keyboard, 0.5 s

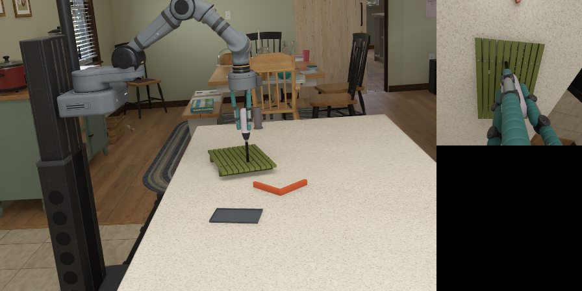R 62 449 1851, 0 100 0, -51 0 -86, 33. Base. Camera 631, -2 27 96, 100 8 0

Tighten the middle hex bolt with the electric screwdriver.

> f2 x33
